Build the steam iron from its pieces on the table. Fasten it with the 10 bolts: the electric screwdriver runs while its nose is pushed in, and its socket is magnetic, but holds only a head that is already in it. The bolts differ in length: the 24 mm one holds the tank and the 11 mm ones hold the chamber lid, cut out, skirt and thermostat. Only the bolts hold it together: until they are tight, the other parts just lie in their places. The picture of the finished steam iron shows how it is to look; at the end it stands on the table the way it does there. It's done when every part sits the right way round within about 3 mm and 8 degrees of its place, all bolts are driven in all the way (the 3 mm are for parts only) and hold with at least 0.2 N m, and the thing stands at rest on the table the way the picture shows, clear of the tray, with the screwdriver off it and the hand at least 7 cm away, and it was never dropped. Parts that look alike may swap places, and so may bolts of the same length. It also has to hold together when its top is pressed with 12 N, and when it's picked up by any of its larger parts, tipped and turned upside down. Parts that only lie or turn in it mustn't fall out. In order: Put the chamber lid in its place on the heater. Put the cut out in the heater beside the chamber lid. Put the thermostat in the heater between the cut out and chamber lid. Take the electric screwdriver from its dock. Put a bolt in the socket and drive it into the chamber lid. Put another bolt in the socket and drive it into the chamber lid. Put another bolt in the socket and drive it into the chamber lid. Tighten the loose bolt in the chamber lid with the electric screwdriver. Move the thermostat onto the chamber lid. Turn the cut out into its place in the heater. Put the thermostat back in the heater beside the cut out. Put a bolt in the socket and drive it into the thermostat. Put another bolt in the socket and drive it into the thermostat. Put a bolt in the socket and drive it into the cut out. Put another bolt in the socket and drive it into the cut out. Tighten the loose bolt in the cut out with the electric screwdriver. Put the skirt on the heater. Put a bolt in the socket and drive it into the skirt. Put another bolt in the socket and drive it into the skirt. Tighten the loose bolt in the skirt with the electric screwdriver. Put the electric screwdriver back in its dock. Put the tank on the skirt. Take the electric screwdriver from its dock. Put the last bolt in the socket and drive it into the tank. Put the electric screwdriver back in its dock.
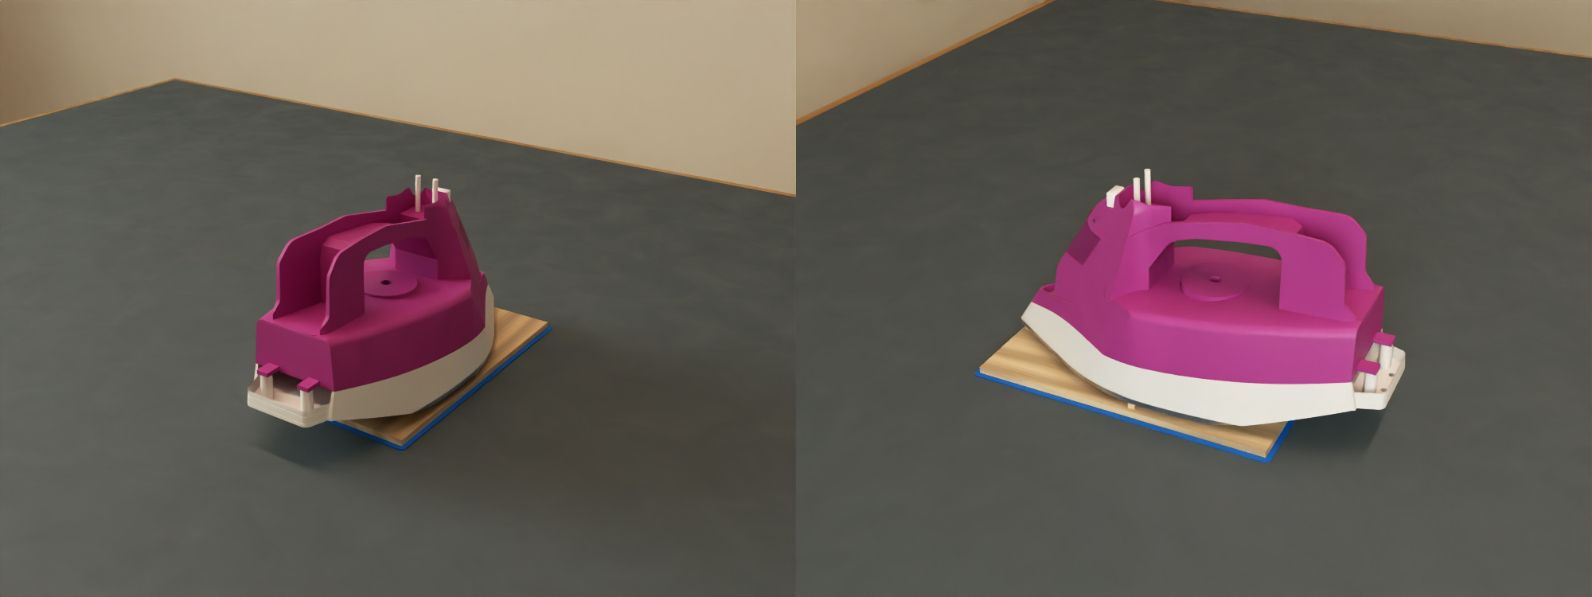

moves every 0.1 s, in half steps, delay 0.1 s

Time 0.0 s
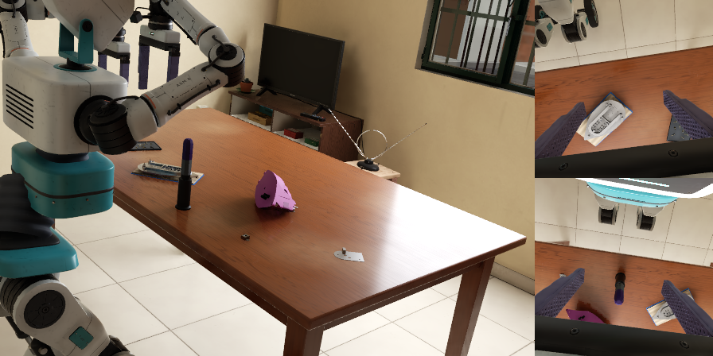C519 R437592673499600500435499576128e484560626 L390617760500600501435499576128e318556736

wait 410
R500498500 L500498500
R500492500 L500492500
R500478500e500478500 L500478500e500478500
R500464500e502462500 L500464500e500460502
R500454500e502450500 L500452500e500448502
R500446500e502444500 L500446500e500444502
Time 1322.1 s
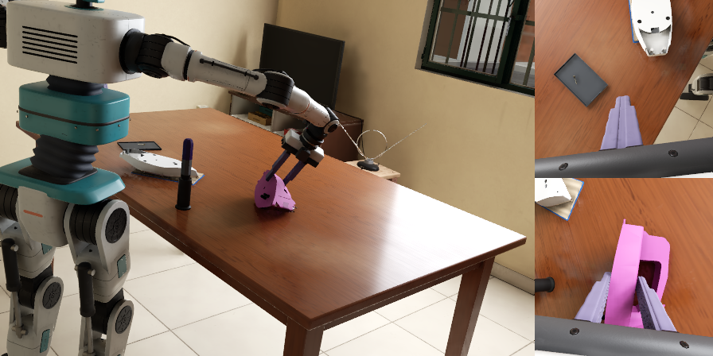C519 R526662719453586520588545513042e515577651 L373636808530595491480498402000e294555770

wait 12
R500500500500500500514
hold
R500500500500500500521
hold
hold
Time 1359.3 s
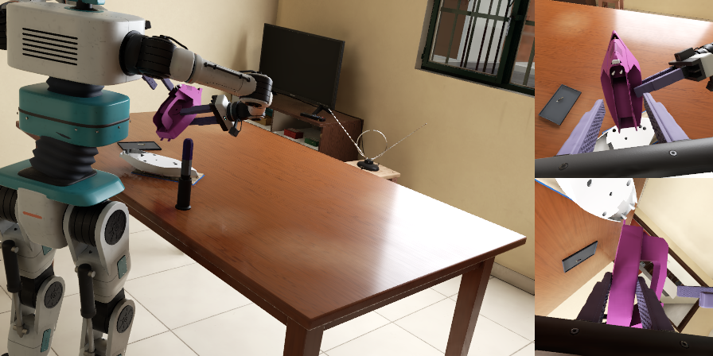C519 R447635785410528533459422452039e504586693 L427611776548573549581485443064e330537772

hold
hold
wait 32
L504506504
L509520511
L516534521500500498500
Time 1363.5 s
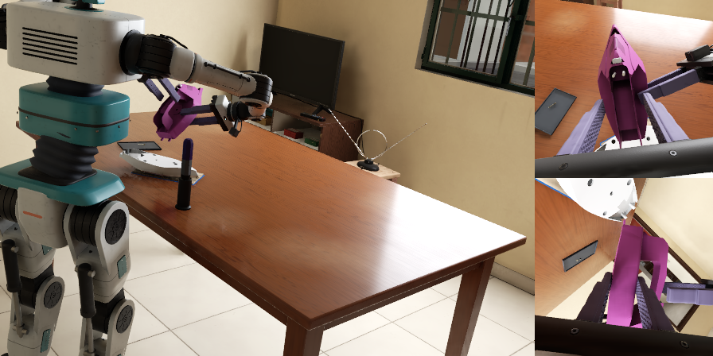C519 R447635785410528533459423452039e504586693 L433622783550572549580484442064e335545775

L511516513500500498487
L505508506
L504502502
hold
L500500500
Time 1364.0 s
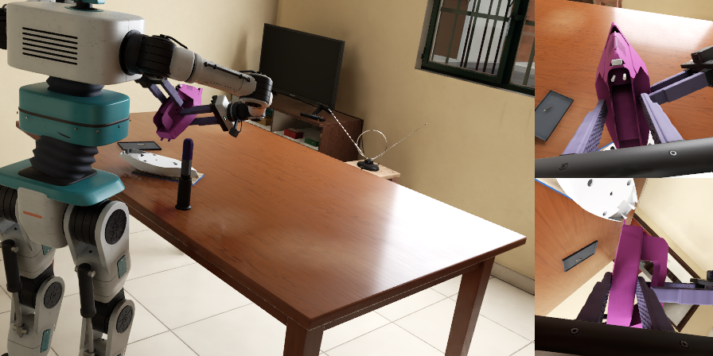C519 R447635785410528533459423452039e504586693 L436626786550571549580483443051e337548775

L498500500500500500476
hold
hold
hold
L500500500500500500490
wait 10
R500500500500500500514
R500500500500500500503
R500500500500500500524
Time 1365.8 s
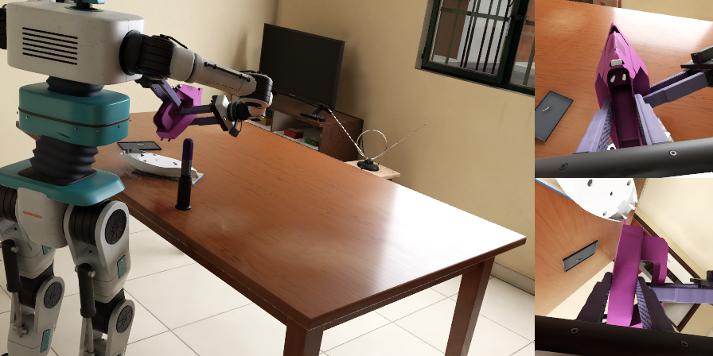C519 R447635785410528533458423452039e504586693 L436626786550571549580483443036e336549775

hold
hold
R500500498
hold
hold
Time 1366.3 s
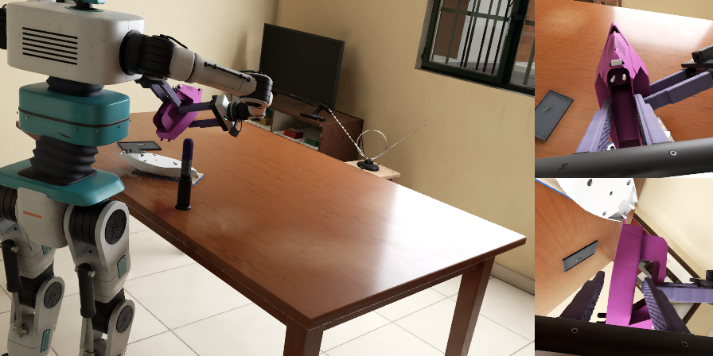C519 R447635785410528533459423452063e504586693 L436626786550571549580483443036e337549775

hold
R504498498
R513496493
R535490485
R554484479
R556482479
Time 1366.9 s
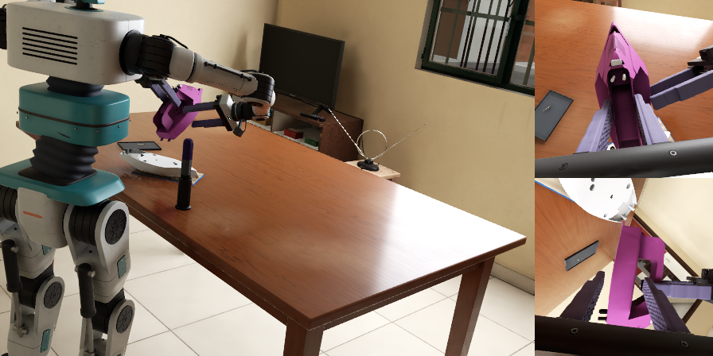C519 R452633783410528533458423452063e505585691 L436626786550571549580483443036e337549775

R544486484
R527492492
R508496497
hold
hold
hold
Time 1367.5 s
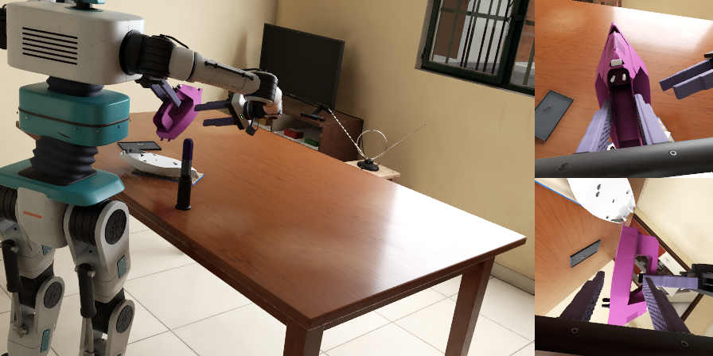C519 R460631780410528533458423452063e507583688 L436626786550571549580483443036e337549775

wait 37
R502502496 L498500498500502502500
R507504491497500494500 L496502496499504508500
R512508479493498485500 L493506493498506518500
R521512464490496475500e520458476 L487512489497512530500
R528518450487496467500 L483518486497518540500
